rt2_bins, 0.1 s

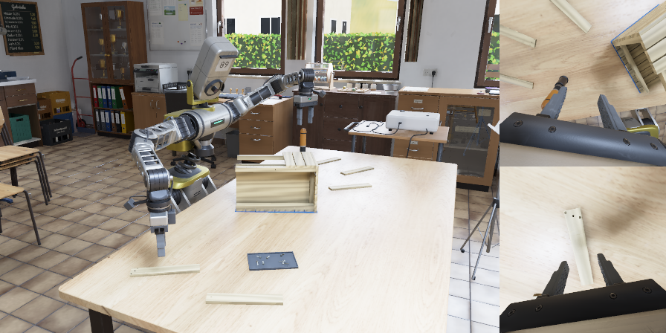R 330 -710 78, 0 0 -100, -58 81 0, 54. L 431 248 292, 0 0 -100, -42 -91 0, 58. Base. Camera 1053 -1594 662, -42 86 -29, 90 44 0

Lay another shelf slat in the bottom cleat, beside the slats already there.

0 134 131 118 128 127 126 137 128 128 128 128 128 128 120 128 128 128
